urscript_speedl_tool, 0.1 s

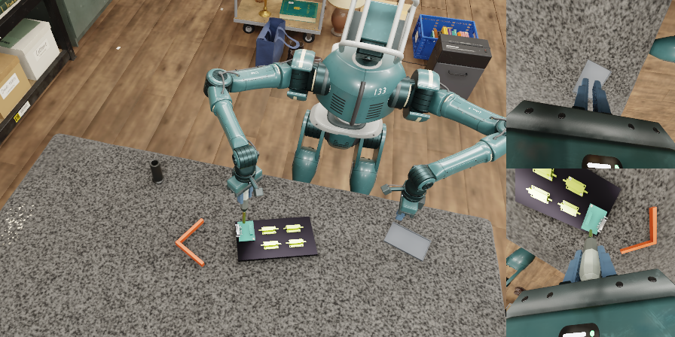R 9 1162 793, 1 100 0, -73 1 -68, 27. L 529 1188 749, 0 100 0, 32 0 95, 10. Base. Camera 1359, 3 79 62, 100 -3 0

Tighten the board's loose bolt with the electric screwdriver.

speedl(in_tool([0.001, 0.009, -0.121, 0.00, 0.00, 0.00]), a=5) # right
rq_move(255) # right
speedl(in_tool([0.000, 0.000, 0.000, 0.00, 0.00, 0.00]), a=5) # left
rq_move(232) # left
set_base([0.000, 0.000, 0.00])
